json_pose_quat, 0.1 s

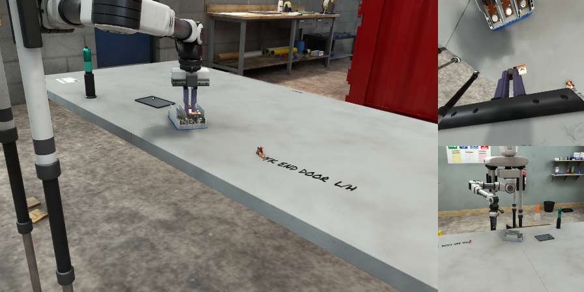R 545 -209 866, 0 0 -100, 84 -54 0, 9. Base. Camera -193 -1081 1210, 65 65 -38, 72 -69 4
{"arm": {"position": [0.545, -0.209, 0.866], "rotation": [0.001, 0.877, 0.480, 0.000], "gripper": 0.009}, "base": [0.000, 0.000, 0.000]}

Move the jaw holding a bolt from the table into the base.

{"arm": {"position": [0.554, -0.190, 0.866], "rotation": [0.001, 0.832, 0.555, 0.001], "gripper": 0.000}}
